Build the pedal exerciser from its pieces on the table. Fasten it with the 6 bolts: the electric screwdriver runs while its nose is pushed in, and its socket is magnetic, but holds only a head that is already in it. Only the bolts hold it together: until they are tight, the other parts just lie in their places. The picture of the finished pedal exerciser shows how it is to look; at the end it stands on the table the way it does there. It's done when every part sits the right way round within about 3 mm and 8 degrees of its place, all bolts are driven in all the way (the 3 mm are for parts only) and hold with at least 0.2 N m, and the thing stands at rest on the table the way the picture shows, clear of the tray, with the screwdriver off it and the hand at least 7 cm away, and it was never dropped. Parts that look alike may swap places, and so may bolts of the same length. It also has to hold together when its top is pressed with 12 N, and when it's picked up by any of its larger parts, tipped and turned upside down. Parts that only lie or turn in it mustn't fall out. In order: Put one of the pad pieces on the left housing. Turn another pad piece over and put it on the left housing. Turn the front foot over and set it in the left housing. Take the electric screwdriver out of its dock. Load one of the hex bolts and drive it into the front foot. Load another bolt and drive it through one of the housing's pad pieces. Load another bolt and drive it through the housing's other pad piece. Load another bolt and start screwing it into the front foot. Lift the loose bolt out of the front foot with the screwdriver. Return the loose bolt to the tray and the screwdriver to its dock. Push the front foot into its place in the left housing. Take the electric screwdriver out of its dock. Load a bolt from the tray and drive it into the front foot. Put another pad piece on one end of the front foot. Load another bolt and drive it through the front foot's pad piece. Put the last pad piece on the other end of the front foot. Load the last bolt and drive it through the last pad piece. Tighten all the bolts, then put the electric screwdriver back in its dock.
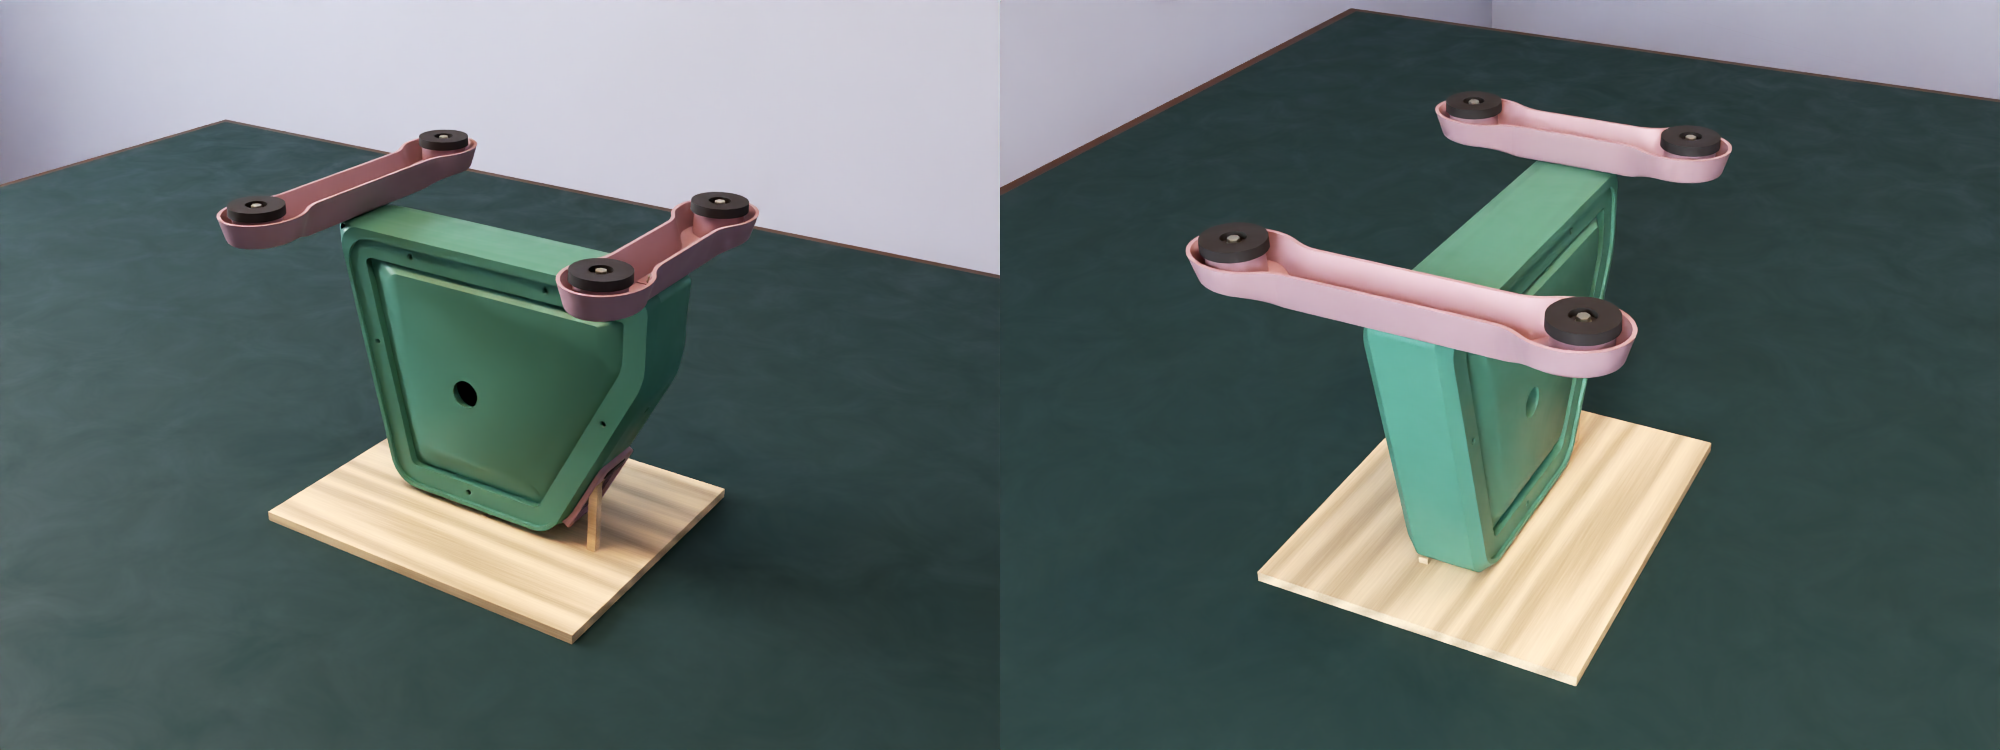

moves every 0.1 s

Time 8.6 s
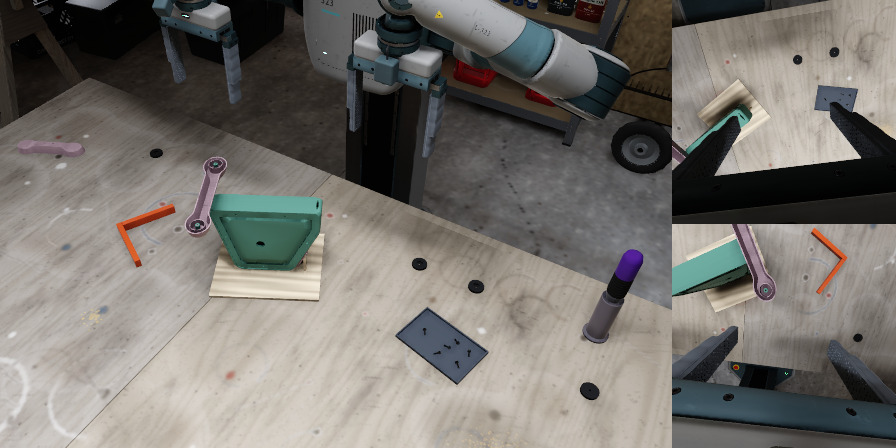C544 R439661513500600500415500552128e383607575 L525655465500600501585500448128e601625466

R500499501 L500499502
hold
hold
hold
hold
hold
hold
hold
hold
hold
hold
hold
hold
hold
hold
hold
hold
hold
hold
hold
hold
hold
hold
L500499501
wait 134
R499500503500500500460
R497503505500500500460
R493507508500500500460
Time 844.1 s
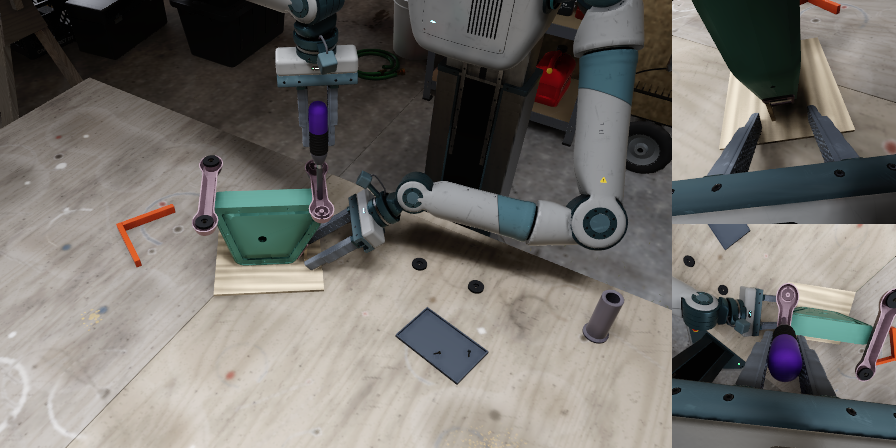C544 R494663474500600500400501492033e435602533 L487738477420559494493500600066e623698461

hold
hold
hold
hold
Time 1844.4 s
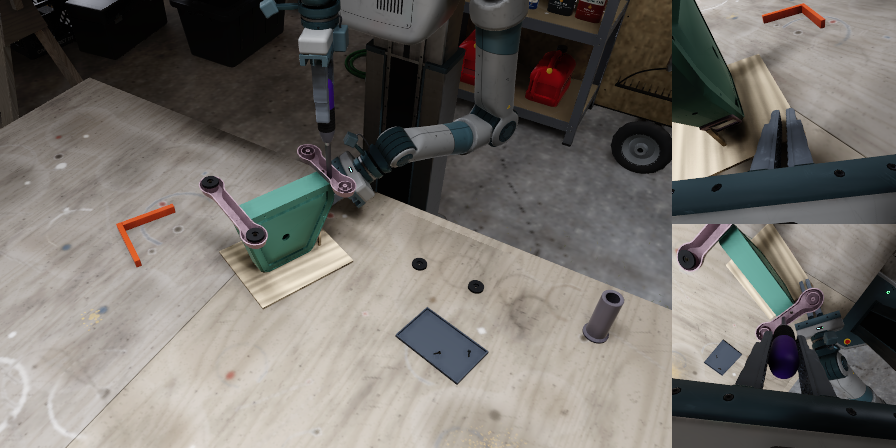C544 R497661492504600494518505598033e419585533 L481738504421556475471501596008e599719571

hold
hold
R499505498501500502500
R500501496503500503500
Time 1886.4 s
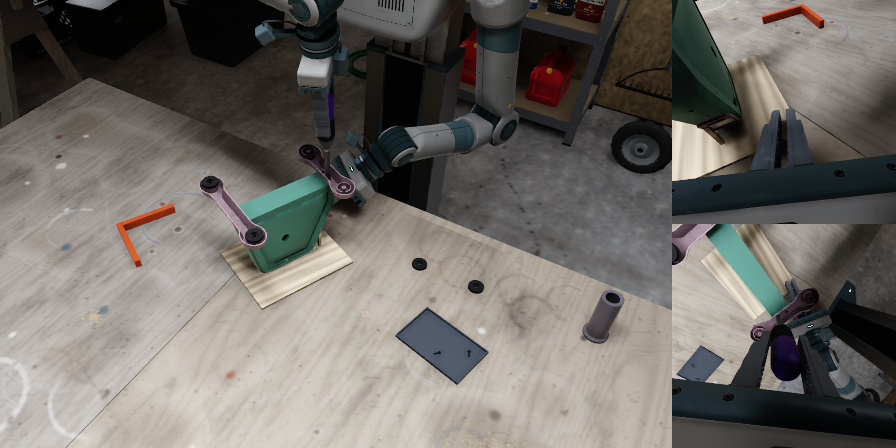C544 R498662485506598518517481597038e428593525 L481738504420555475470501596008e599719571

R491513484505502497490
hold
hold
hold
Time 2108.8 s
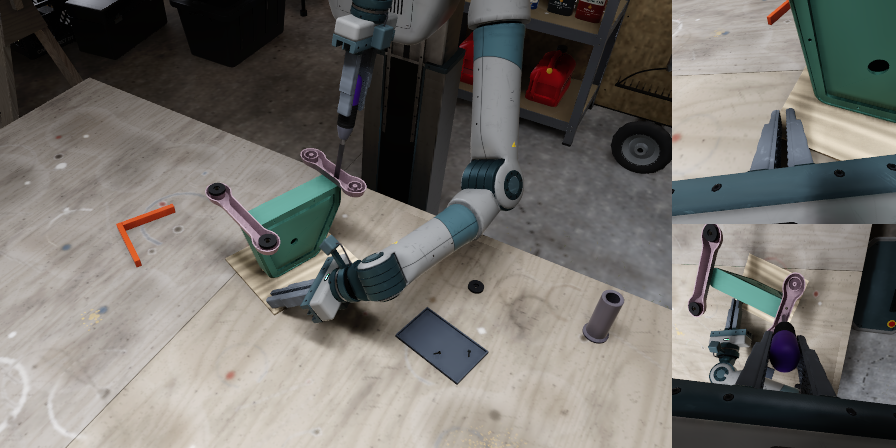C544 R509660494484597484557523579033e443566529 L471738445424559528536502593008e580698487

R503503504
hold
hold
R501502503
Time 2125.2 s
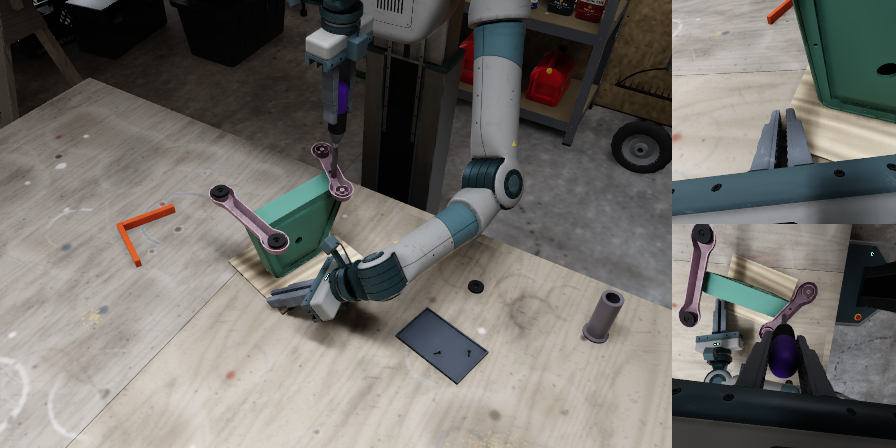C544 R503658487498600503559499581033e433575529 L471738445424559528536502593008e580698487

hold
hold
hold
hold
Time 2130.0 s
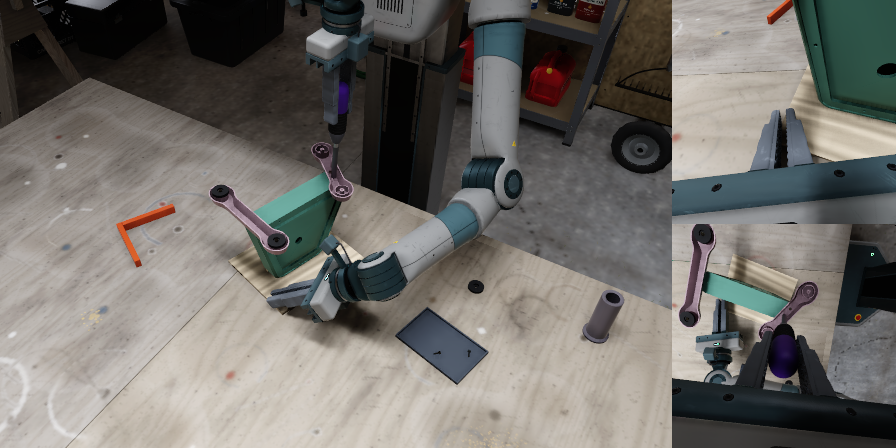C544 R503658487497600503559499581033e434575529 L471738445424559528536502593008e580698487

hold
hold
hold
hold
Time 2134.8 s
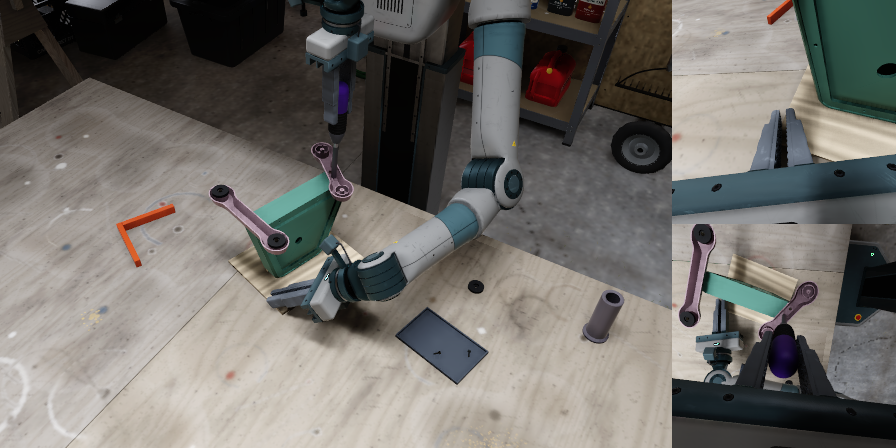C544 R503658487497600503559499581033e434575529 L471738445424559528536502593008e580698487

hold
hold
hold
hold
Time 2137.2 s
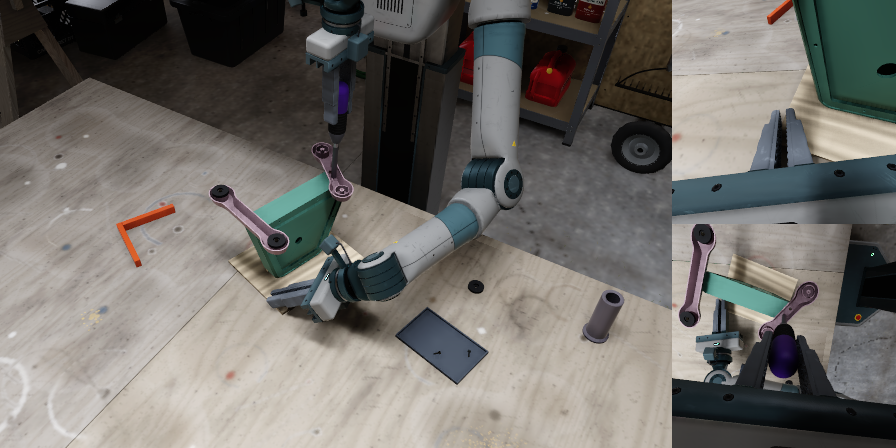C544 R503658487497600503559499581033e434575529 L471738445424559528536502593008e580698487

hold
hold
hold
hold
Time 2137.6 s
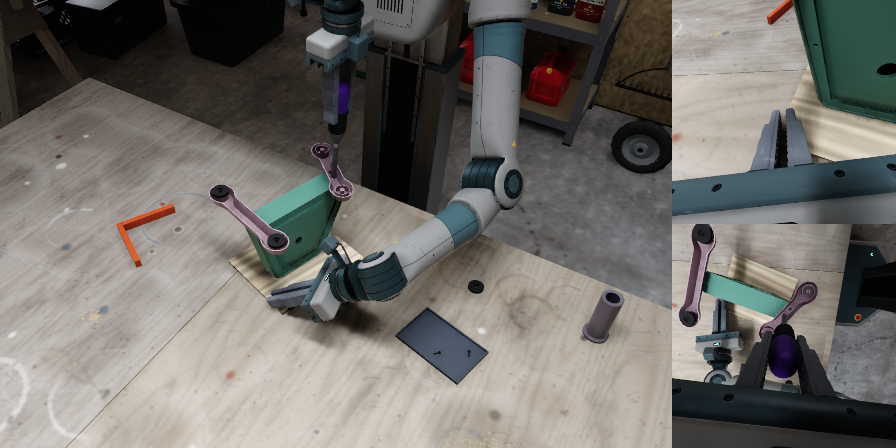C544 R503658487497600503559499581033e434575529 L471738445424559528536502593008e580698487

hold
hold
hold
hold
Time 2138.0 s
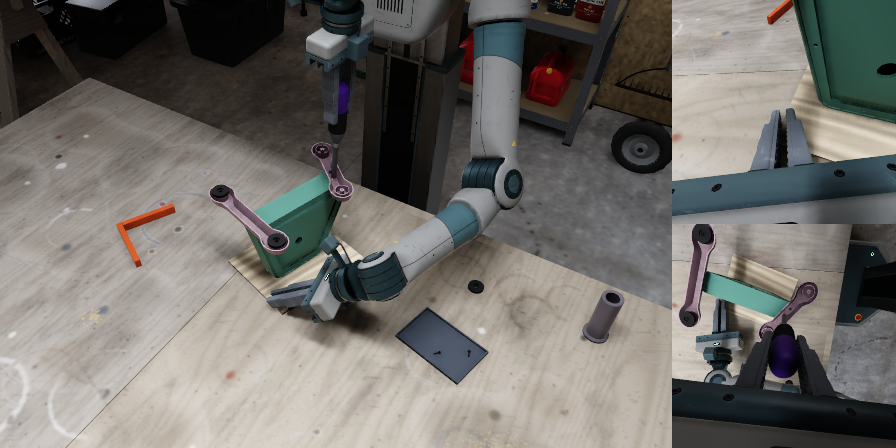C544 R503658487497600503559499581033e434575529 L471738445424559528536502593008e580698487

hold
hold
hold
hold
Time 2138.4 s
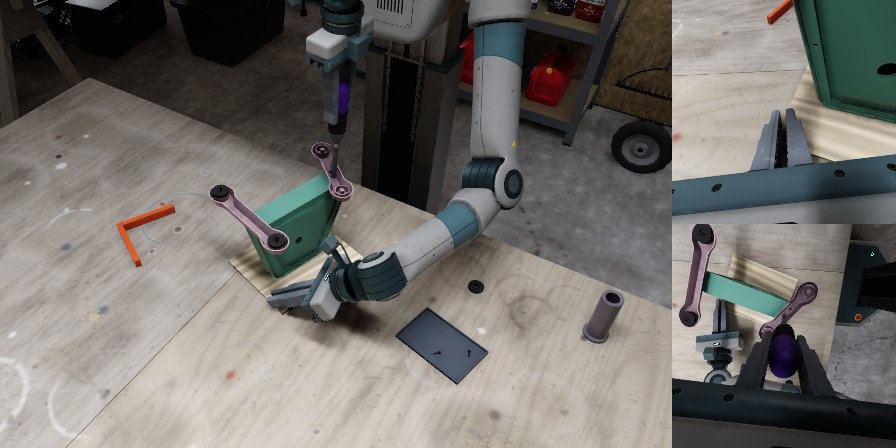C544 R503658487497600503559499581033e434575529 L471738445424559528536502593008e580698487

hold
hold
hold
hold
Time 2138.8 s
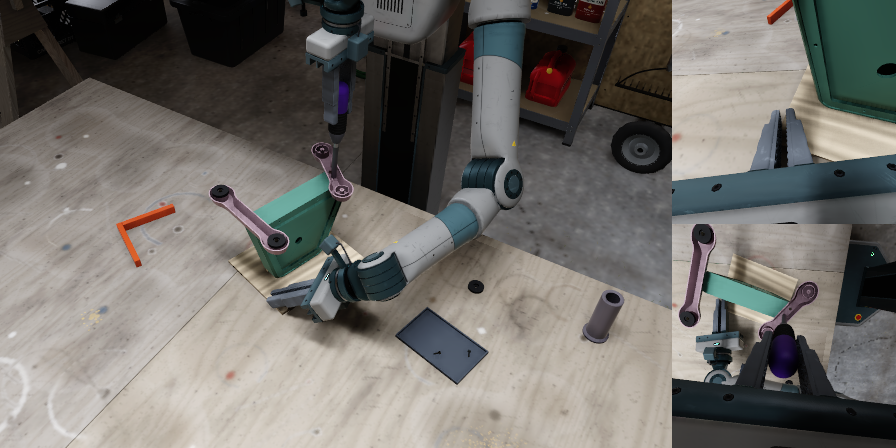C544 R503658487497600503559499581033e434575529 L471738445424559528536502593008e580698487

hold
hold
hold
hold
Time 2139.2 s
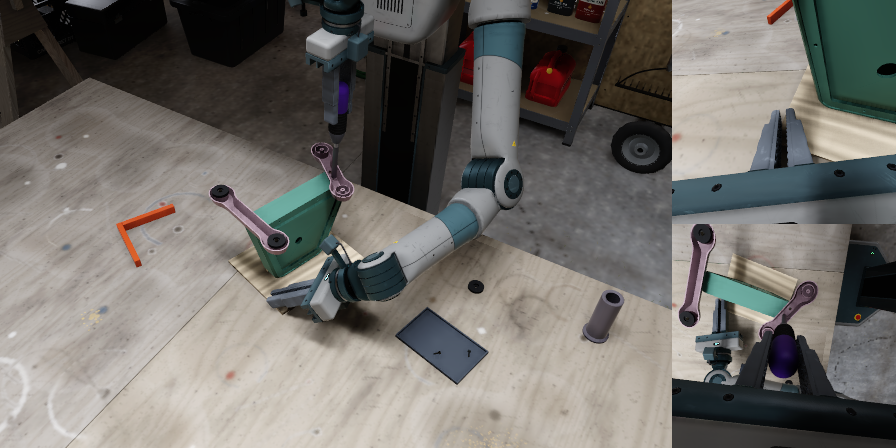C544 R503658487497600503559499581033e434575529 L471738445424559528536502593008e580698487

hold
hold
hold
hold
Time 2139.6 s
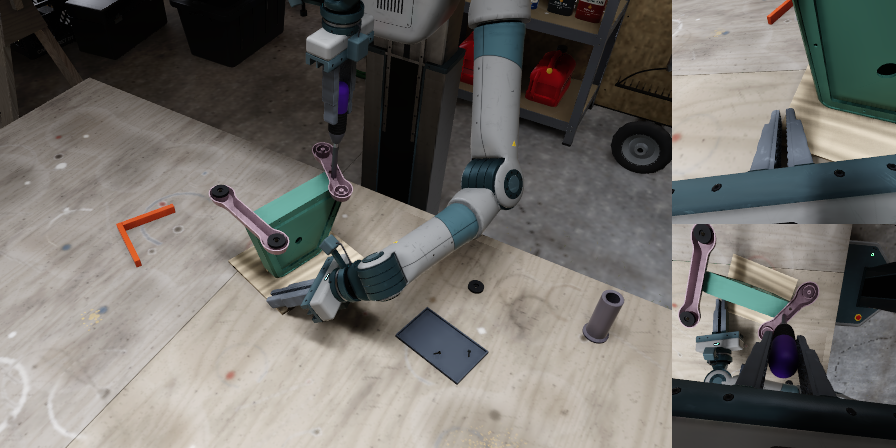C544 R503658487497600503559499581033e434575529 L471738445424559528536502593008e580698487

hold
hold
hold
hold
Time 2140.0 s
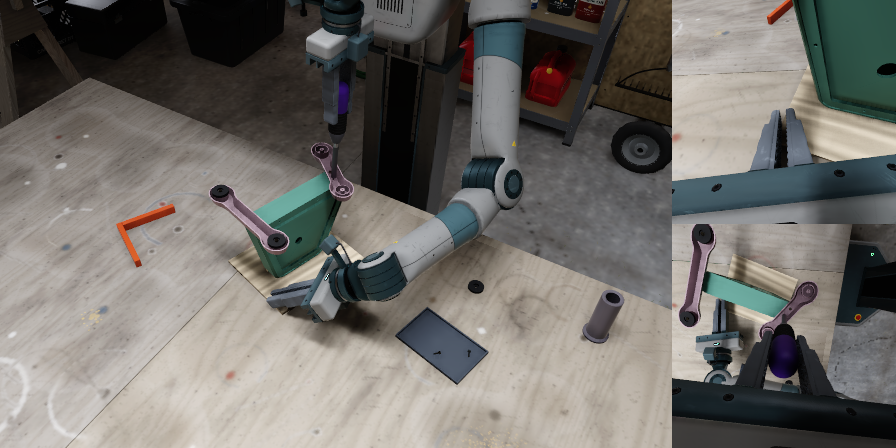C544 R503658487497600503559499581033e434575529 L471738445424559528536502593008e580698487

hold
hold
hold
hold
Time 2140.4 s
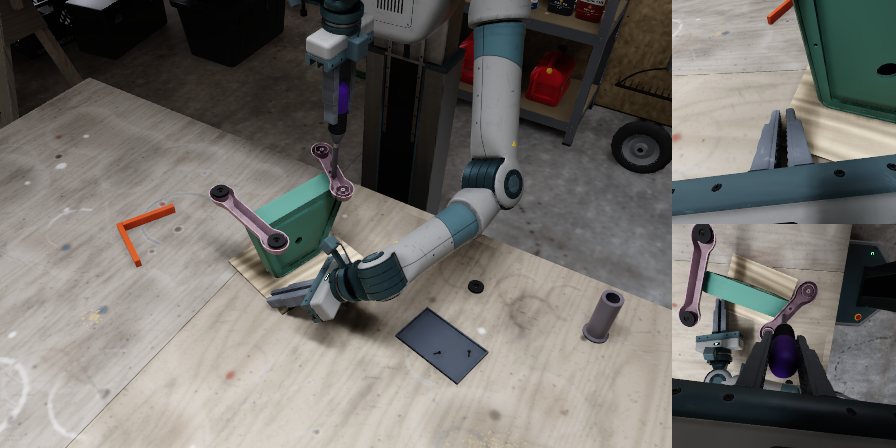C544 R503658487497600503559499581033e433575529 L471738445424559528536502593008e580698487

R498500498
R498498498
R498497498
hold
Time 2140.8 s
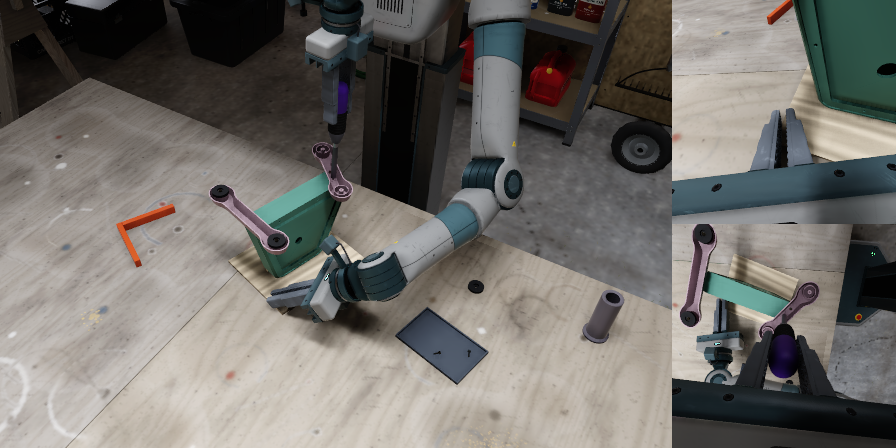C544 R503657487497600503559499581033e433575529 L471738445424559528536502593008e580698487

hold
hold
hold
hold
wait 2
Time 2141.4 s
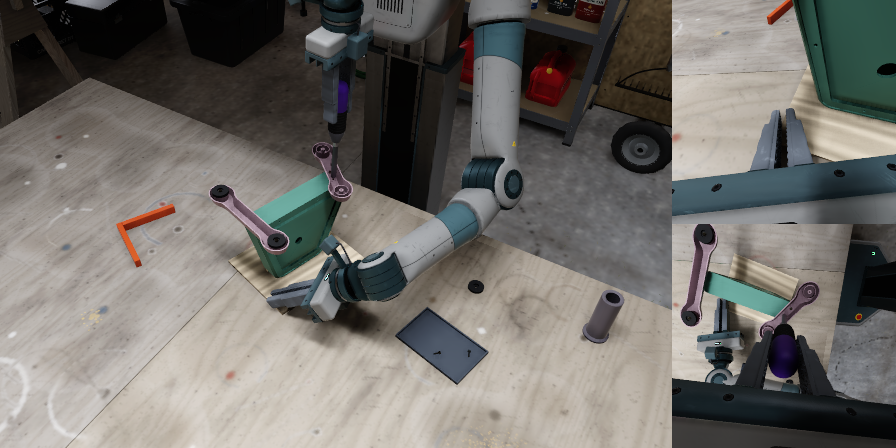C544 R503657487497600502559500581033e433574529 L471738445424559528536502593008e580698487

hold
hold
hold
R499498499
R499496499
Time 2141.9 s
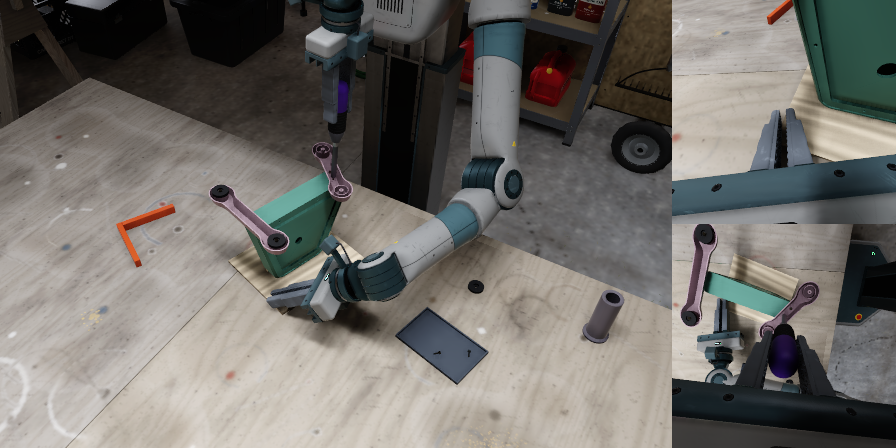C544 R503657487497600502559500581033e433574529 L471738445424559528536502593008e580698487

R499495499
hold
hold
hold
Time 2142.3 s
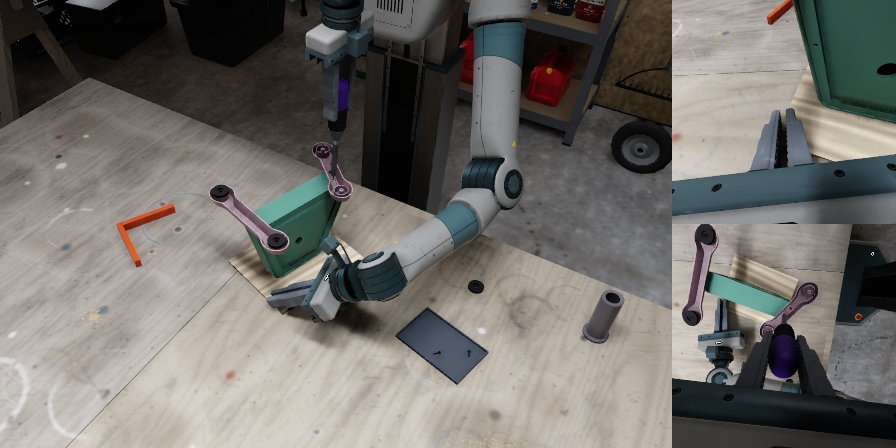C544 R503656487497600502559500581033e433574529 L471738445424559528536502593008e580698487

hold
hold
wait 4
R499497499
R499495499
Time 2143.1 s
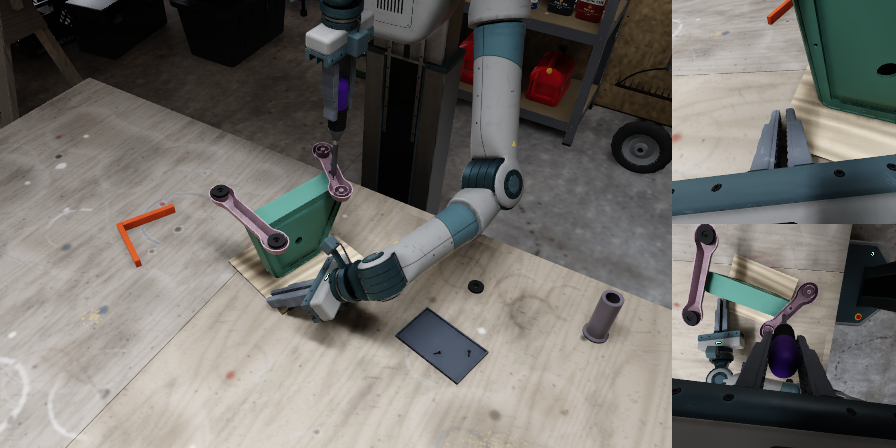C544 R503656487497600502559500581033e433574529 L471738445424559528536502593008e580698487

R499494499
hold
hold
hold
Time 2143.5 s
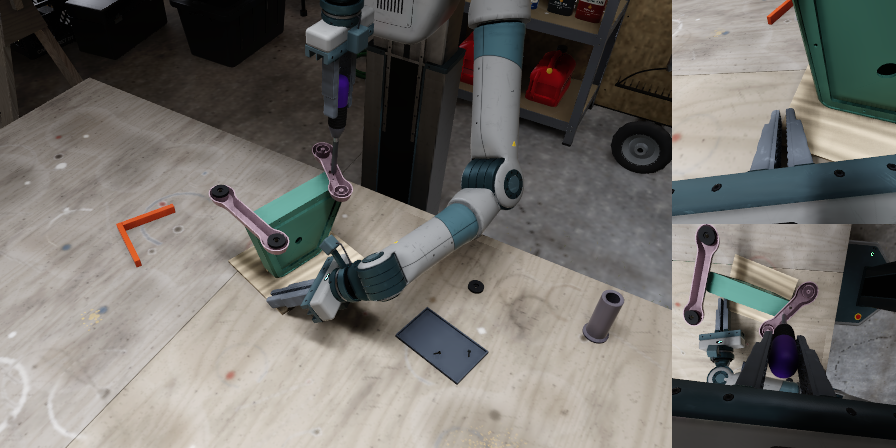C544 R503654487497600502559500581033e433573529 L471738445424559528536502593008e580698487

hold
hold
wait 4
R499498499
R499495499
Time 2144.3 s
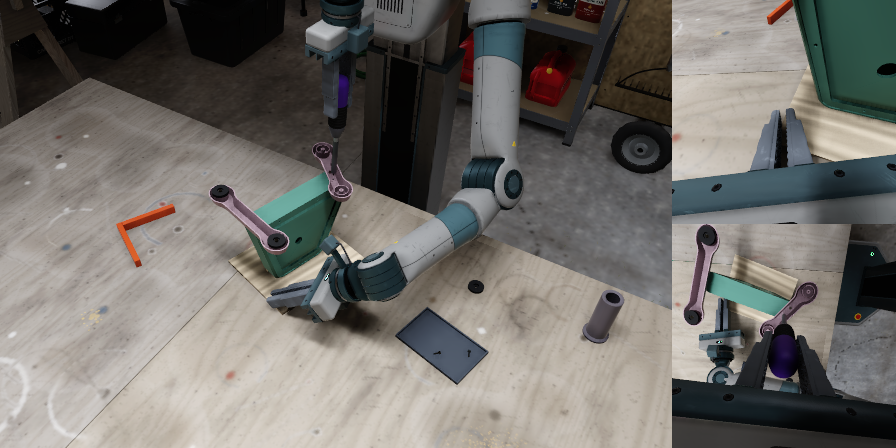C544 R503654487497600502559500581033e433573529 L471738445424559528536502593008e580698487

R499491499
R499486498
R498483498
R498481498
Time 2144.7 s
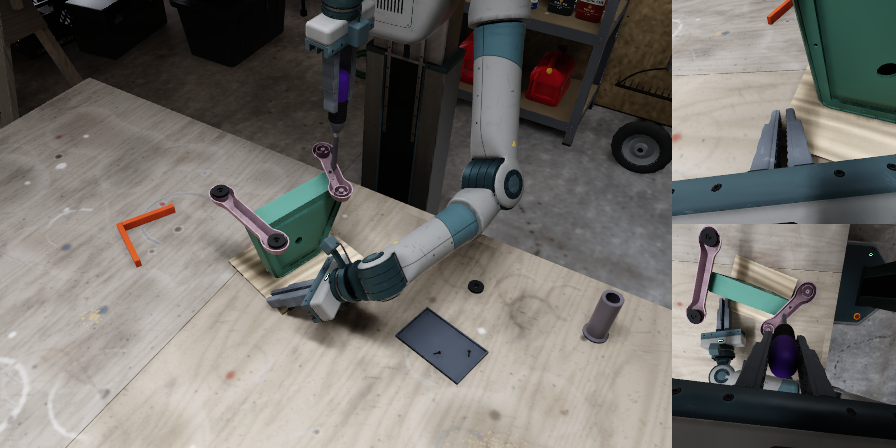C544 R503651487497600503559499581033e434571530 L471738445424559528536502593008e580698487

R498484498
R499488498
R499492498
hold
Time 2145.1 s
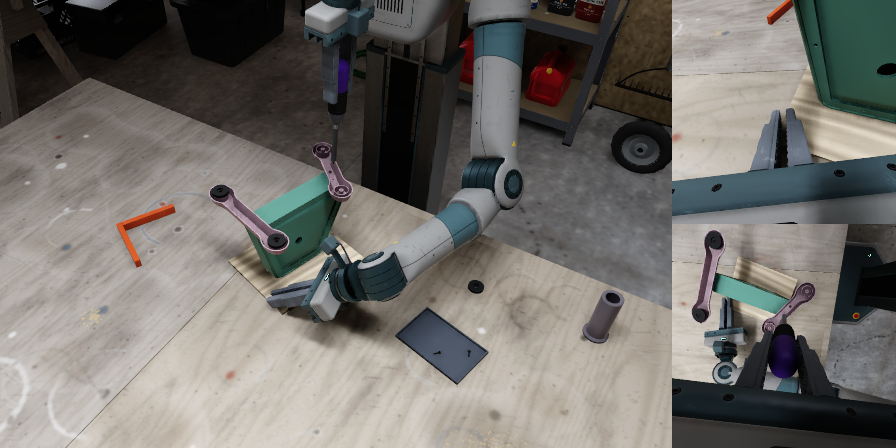C544 R503646486497600502559500581033e434569531 L471738445424559528536502593008e580698487

hold
hold
hold
hold
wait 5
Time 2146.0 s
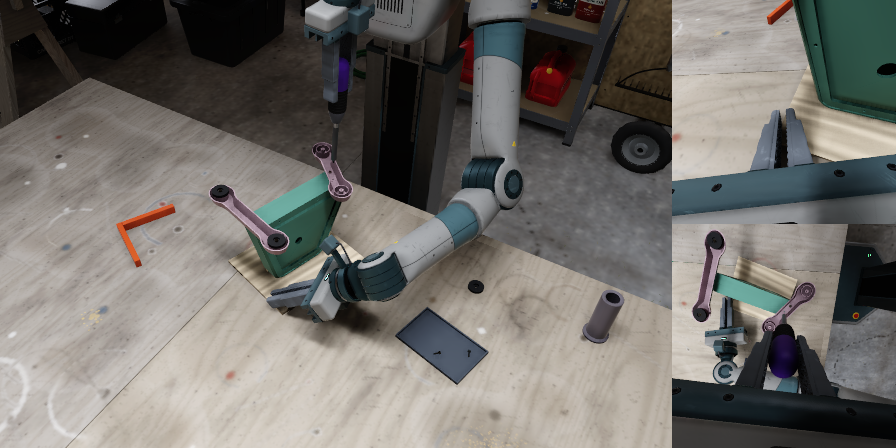C544 R503646486497600502559500581033e434569531 L471738445424559528536502593008e580698487

hold
hold
hold
hold
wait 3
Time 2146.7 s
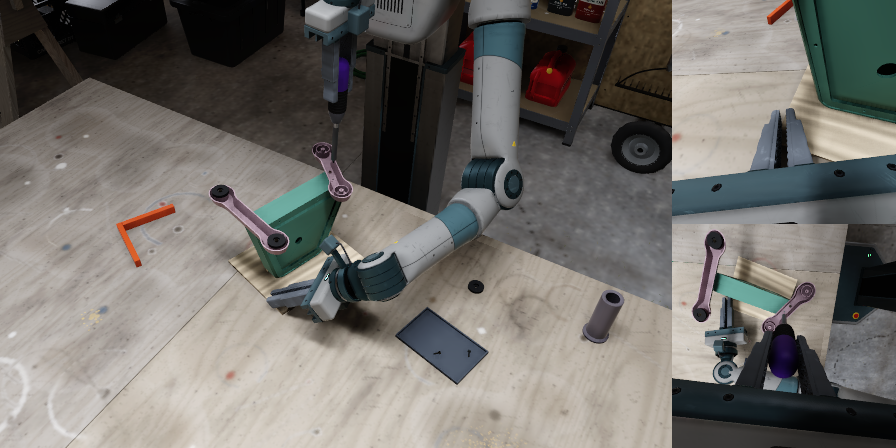C544 R503646486497600502559500581033e434569531 L471738445424559528536502593008e580698487

hold
hold
hold
hold
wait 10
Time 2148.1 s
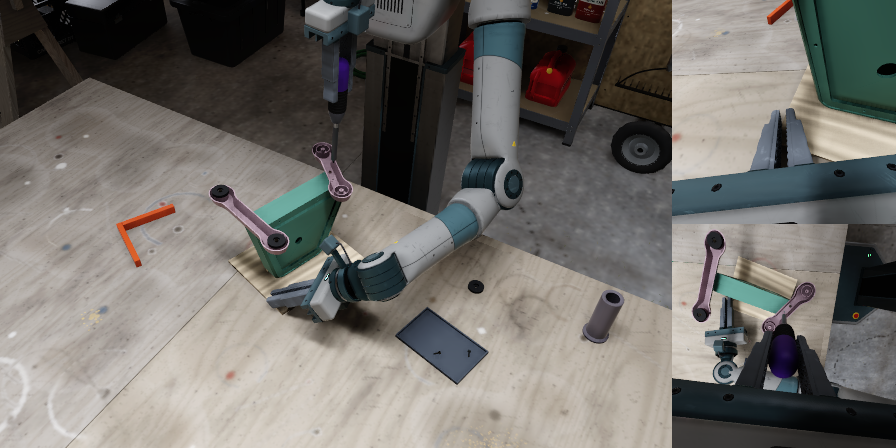C544 R503646486497600502559500581033e434569531 L471738445424559528536502593008e580698487

hold
hold
hold
hold
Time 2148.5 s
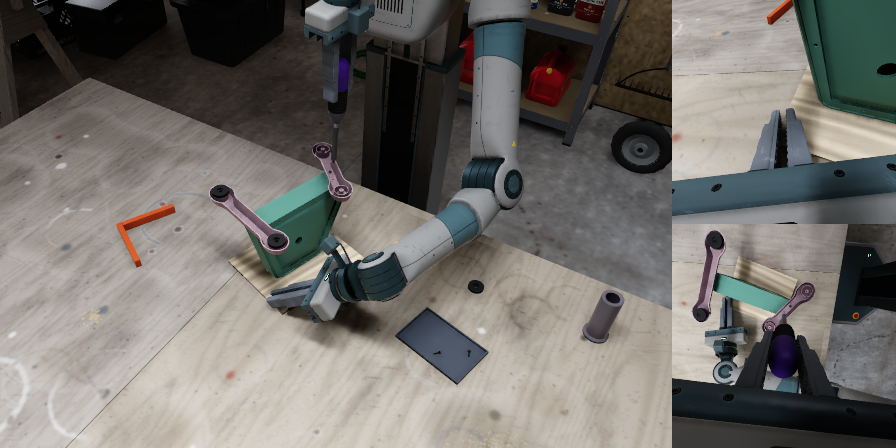C544 R503646486497600502559500581033e434569531 L471738445424559528536502593008e580698487

hold
hold
hold
hold
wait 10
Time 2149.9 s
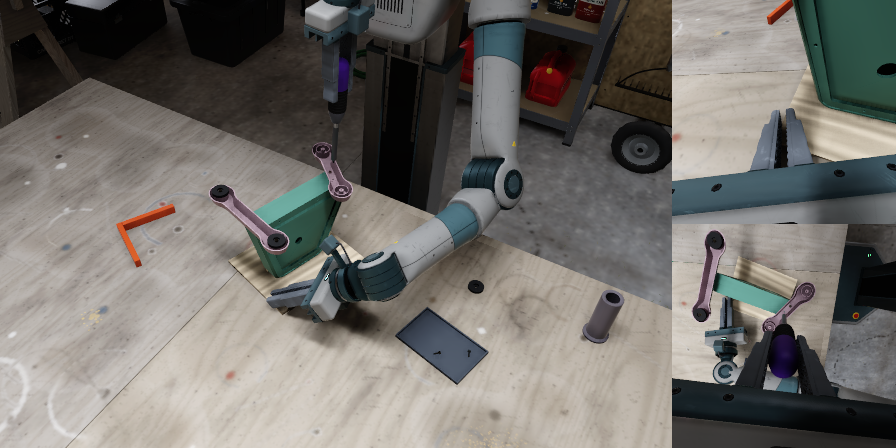C544 R503646486497600502559500581033e434569531 L471738445424559528536502593008e580698487

hold
hold
hold
hold
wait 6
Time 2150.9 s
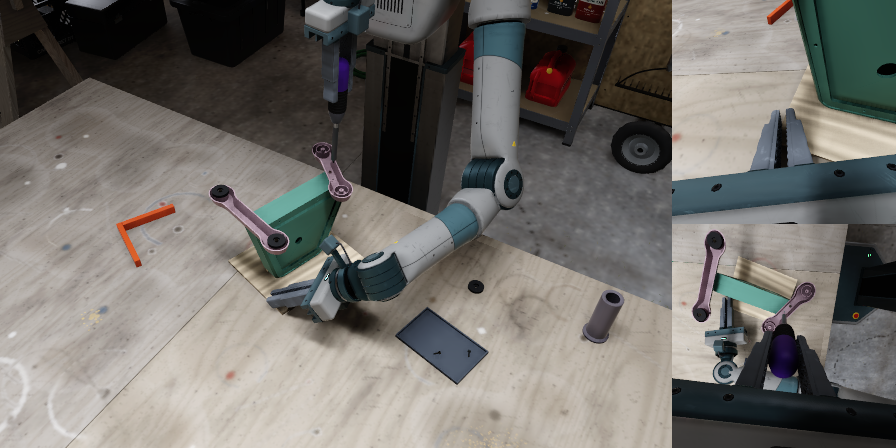C544 R503646486497600502559500581033e434569531 L471738445424559528536502593008e580698487

hold
hold
hold
hold
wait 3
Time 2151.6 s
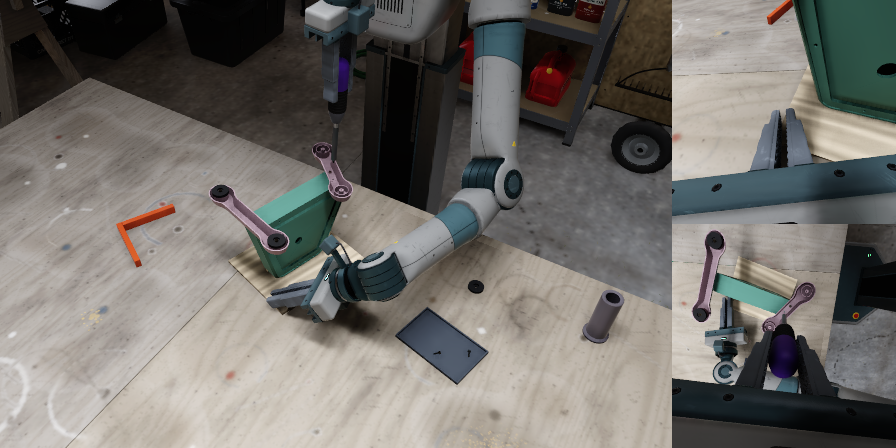C544 R503646486497600502559500581033e434569531 L471738445424559528536502593008e580698487

hold
hold
hold
hold
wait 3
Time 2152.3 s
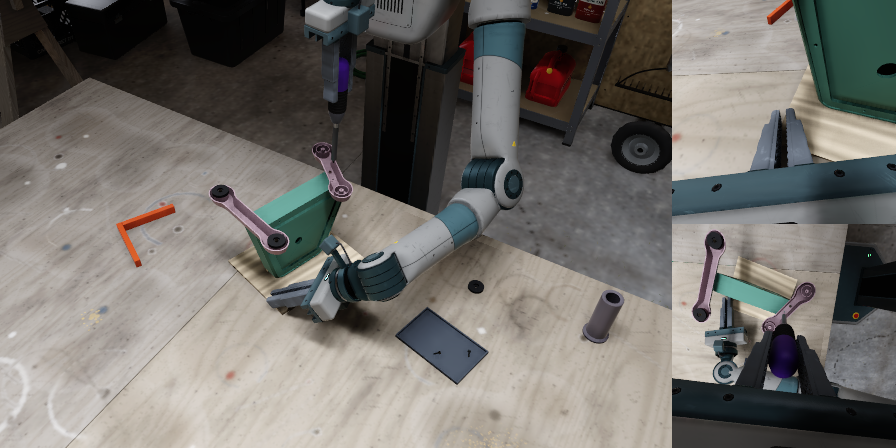C544 R503646486497600502559500581033e434569531 L471738445424559528536502593008e580698487

hold
hold
hold
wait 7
L505531506
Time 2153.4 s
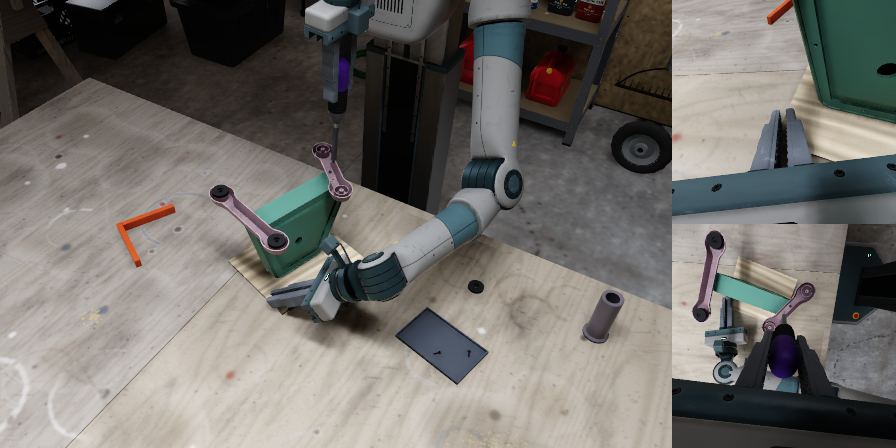C544 R503646486497600502559500581033e434569531 L471738445424559528536502593008e580698487

L505529506
L505525506
L505522506
L505518506
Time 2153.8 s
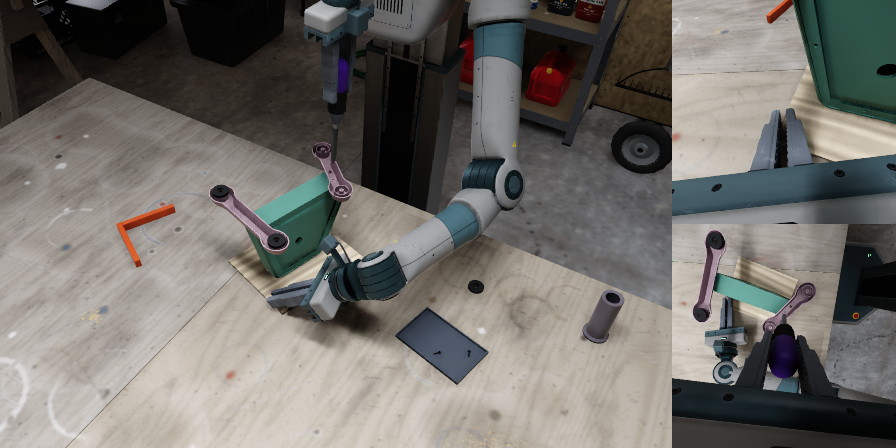C544 R503646486497600503559499581033e434569531 L471738445425560528536502593008e580698487

L504514506
L504511506
L503507505
L503504505
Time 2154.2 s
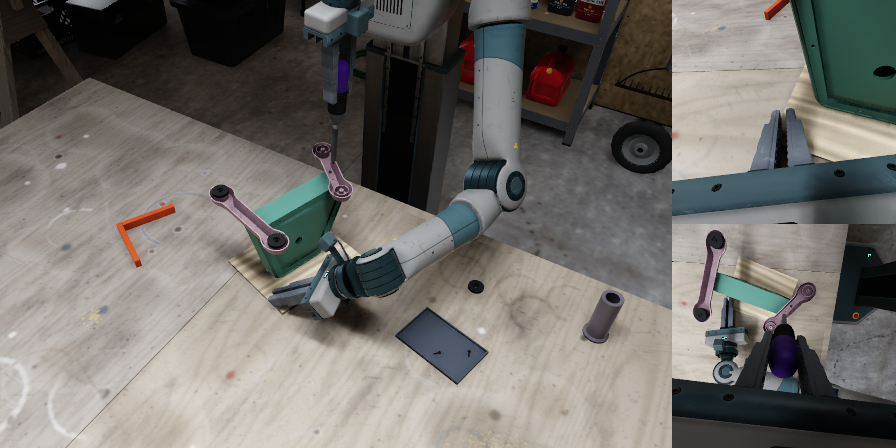C544 R503646486497600503559499581033e434569531 L472738446427562528536501593008e582698487

L502500504
L501497502
R500499502 L500493499
L501489496
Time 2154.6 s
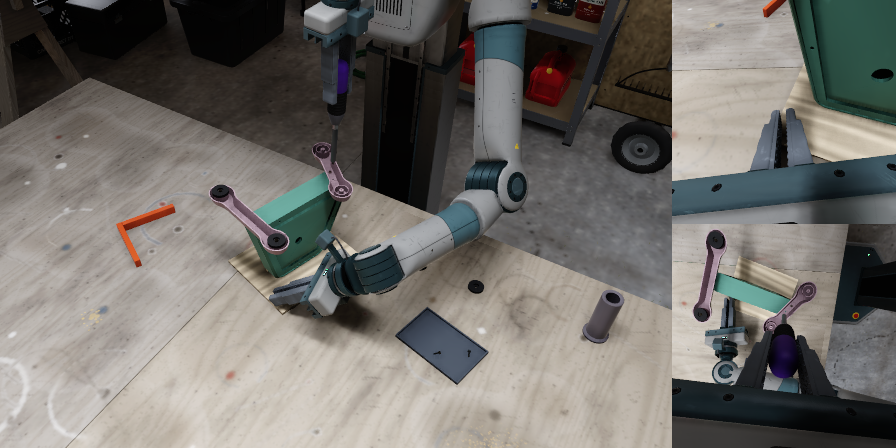C544 R502646485498600503559499581033e434569531 L472737446428564528536500593008e582697486

L504485494
L510483493
L515481492
L520479491e511494494
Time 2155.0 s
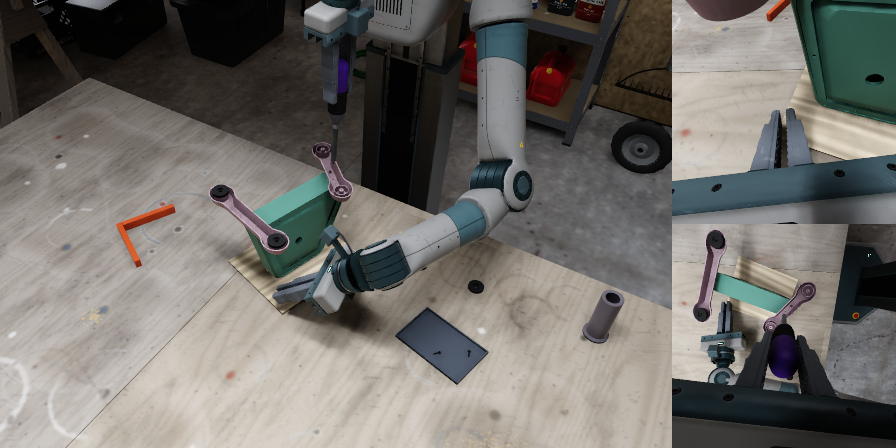C544 R503646486498600503559499581033e434568531 L474733444429564528536500593008e584695484

L522479491
L520481493
L515484495
L510490498
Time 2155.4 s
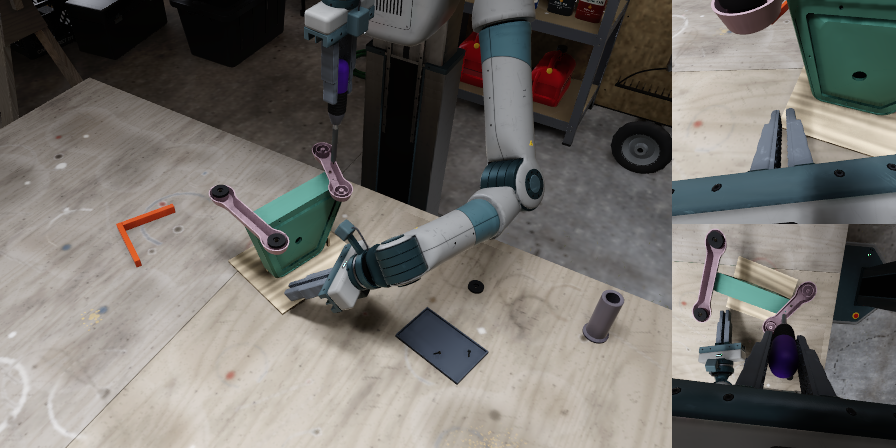C544 R503646486498600503559499581033e434569531 L481727441429564528536500593008e588693482

hold
hold
hold
hold
hold
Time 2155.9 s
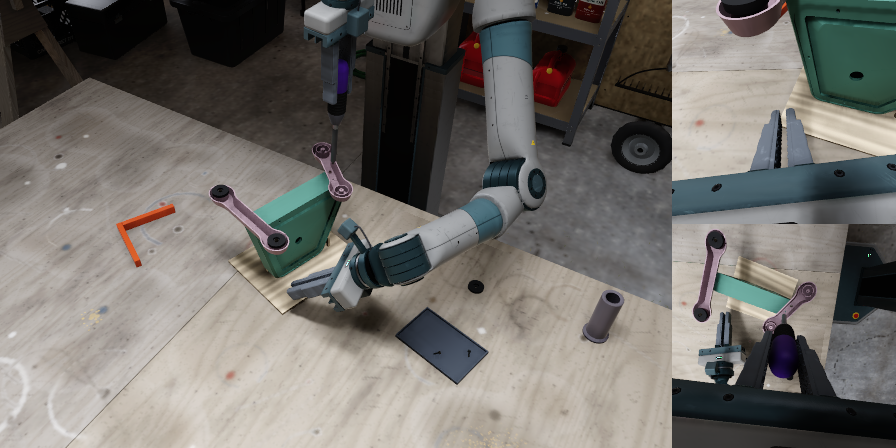C544 R502646486498600503559499581033e434569531 L482726440429564528536500593008e589693482

hold
hold
hold
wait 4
R502498500500497500500 L504497503501501501500
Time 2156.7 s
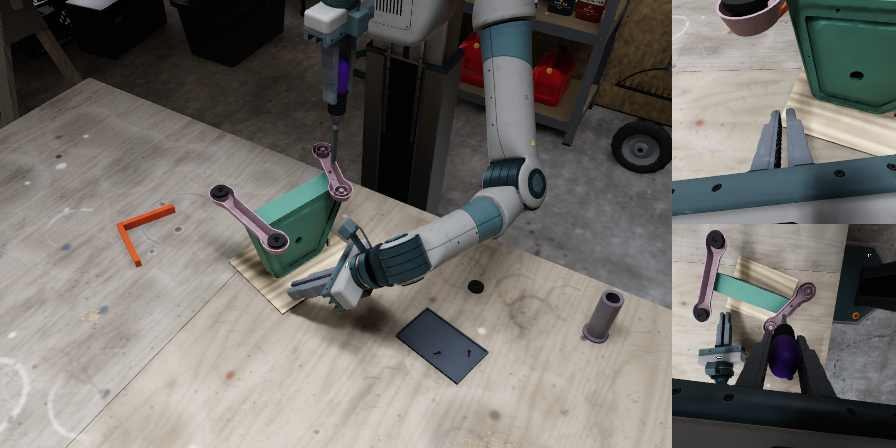C544 R503646486498600503559499581033e434569531 L482726440429564528536500593008e589693482

R504497498500493500500e505501497 L508494505501502503500
R509495493500486499500 L516487510503503505500
R514494489500479499500 L524481516505505508500
R520493484500471499500 L535472522507507511500
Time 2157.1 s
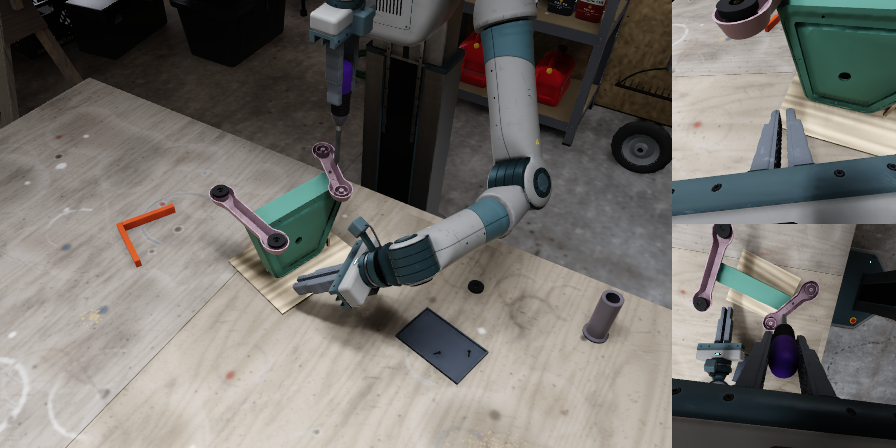C544 R504646484498600503552499586033e436569530 L485724442427561531538500592008e593693483

R525492480499464499500 L543465527509509514500
R529491477499458498500 L551461529509510516500e537504515
R531491475499455498500 L555459530510510517500
R531491474499454498500 L558459530510510518500
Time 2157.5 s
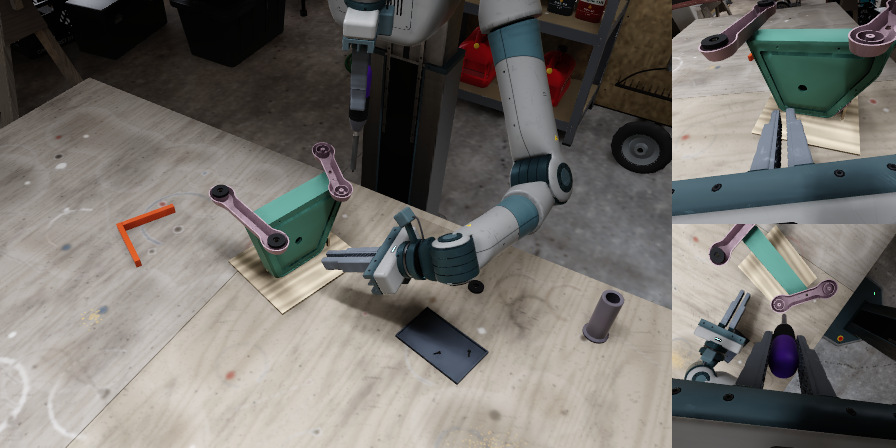C544 R513643476498600502509498600033e444574524 L500712450422545543547498588008e605694488

R530490473499454499500 L557459530511509519500
R529489472499454499500 L552461530510508518500
R527490473499454499500 L543464529509507517500
R525492475499457499500 L530471528507506514500
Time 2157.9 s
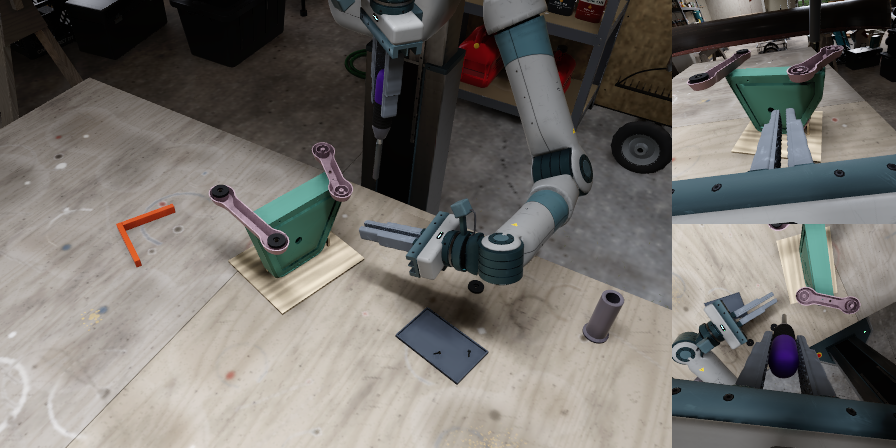C544 R523641467499600501460499592033e456578519 L517700459419525553555499584008e617695495

R522496478499461499500 L517480527506505511500
R518500483499469499500 L503489524504504507500
R514503487499476500500 L494495521
R509505492499485500500 L490498515
